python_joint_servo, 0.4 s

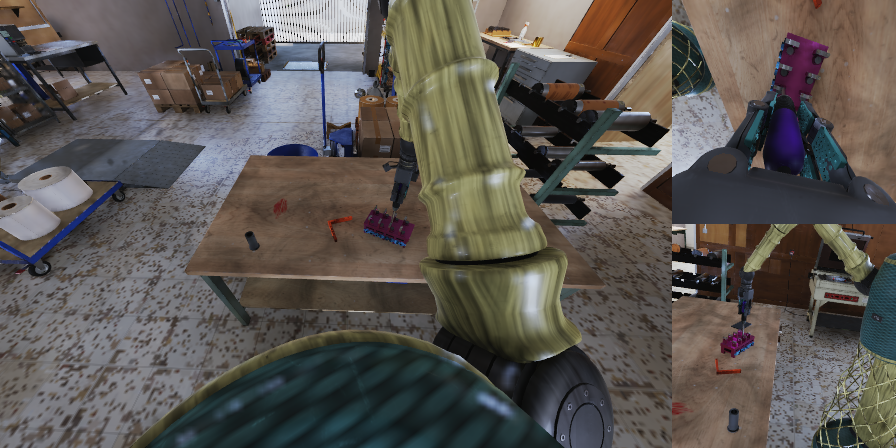R joints 131 10 -35 103 35 -36 84, 640 -590 1026, 0 1 -100, 57 -82 0, 29. Torso joints 770. Base. Head -27 47. Camera 122 -37 1618, 61 -31 -73, -45 -89 0
arm.servo_j([2.292, 0.182, -0.609, 1.797, 0.619, -0.626, 1.463])
arm.gripper.move(0.029)
torso.move(0.770)
base.move(0.000, 0.000, 0.000)
head.move(-0.471, 0.819)

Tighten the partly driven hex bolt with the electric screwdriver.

arm.servo_j([2.286, 0.185, -0.605, 1.794, 0.621, -0.622, 1.463])
arm.gripper.move(0.015)
